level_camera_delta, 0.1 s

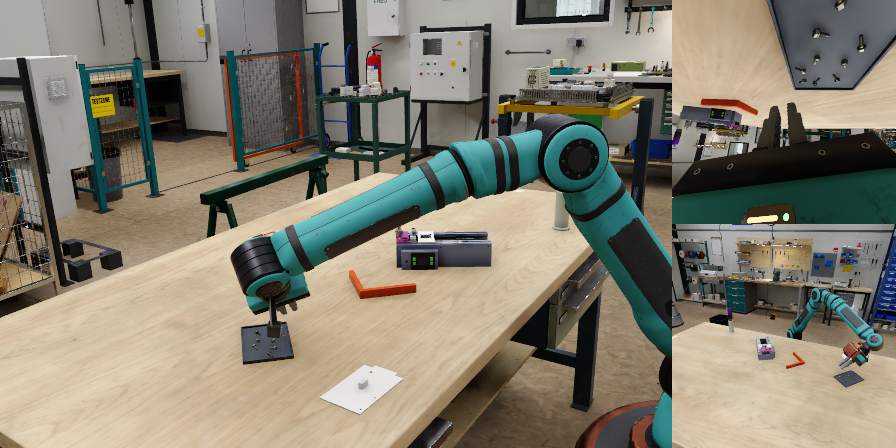R -121 537 1172, 11 67 73, -96 27 -10, 11. Base. Camera 1361, -1 30 95, 100 5 0

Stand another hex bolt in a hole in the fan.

R474519460507512526500 B500500500
